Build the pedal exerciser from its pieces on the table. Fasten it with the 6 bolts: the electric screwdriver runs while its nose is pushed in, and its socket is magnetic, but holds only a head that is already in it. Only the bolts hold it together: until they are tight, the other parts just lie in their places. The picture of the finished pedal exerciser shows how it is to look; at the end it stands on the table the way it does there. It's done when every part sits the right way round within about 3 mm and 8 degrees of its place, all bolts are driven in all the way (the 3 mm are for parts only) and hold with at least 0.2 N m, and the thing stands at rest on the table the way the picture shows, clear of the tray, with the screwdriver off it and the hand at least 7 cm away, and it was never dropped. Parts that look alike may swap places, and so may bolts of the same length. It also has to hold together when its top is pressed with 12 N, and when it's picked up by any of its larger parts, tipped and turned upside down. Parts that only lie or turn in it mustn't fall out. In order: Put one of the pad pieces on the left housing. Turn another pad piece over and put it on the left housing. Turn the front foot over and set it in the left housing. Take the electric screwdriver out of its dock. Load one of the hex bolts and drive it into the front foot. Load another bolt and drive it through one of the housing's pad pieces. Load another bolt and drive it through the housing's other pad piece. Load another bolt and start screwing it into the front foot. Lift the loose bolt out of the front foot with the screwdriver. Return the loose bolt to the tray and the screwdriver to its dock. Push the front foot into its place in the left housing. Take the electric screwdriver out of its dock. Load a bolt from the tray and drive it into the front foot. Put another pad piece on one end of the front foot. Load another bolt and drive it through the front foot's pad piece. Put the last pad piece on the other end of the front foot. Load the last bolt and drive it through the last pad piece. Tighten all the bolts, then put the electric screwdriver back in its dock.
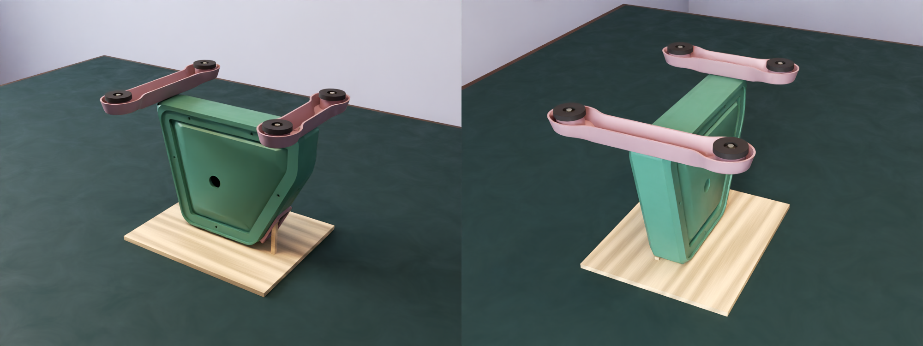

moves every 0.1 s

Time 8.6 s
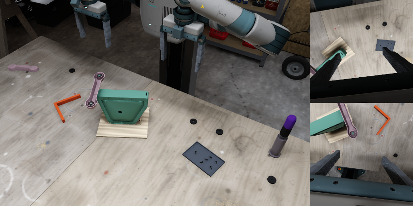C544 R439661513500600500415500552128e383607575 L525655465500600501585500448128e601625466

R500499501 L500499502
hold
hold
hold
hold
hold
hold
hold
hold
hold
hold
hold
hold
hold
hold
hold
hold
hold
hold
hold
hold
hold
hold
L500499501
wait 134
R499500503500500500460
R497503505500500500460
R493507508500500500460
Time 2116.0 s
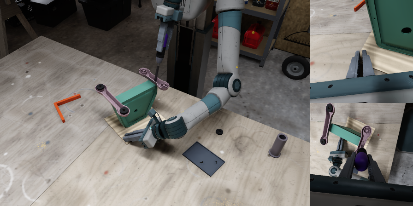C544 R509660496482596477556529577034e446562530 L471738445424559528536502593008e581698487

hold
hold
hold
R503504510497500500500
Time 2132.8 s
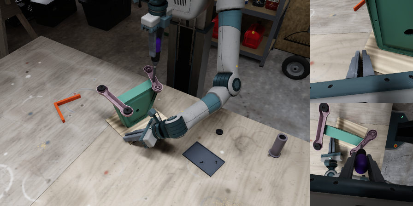C544 R503658487497600503559499581033e434575529 L471738445424559528536502593008e580698487

hold
hold
hold
hold
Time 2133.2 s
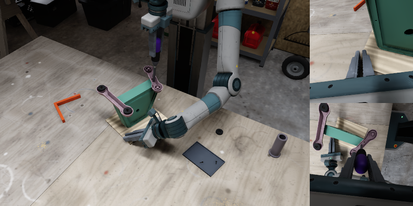C544 R503658487497600503559499581033e434575529 L471738445424559528536502593008e580698487

hold
hold
hold
hold
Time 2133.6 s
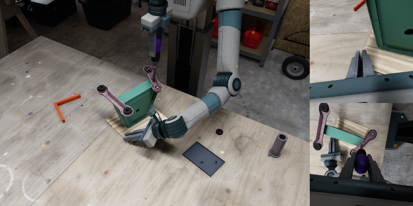C544 R503658487497600503559499581033e434575529 L471738445424559528536502593008e580698487

hold
hold
hold
hold
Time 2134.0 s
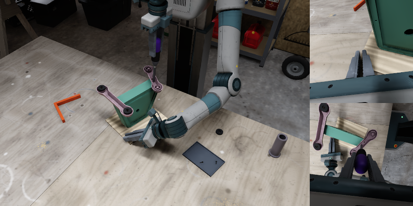C544 R503658487497600503559499581033e434575529 L471738445424559528536502593008e580698487

hold
hold
hold
hold
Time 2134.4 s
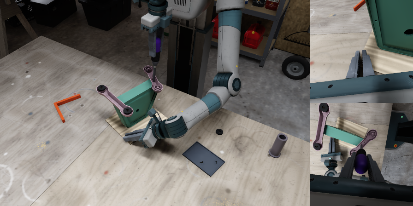C544 R503658487497600503559499581033e434575529 L471738445424559528536502593008e580698487

hold
hold
hold
hold
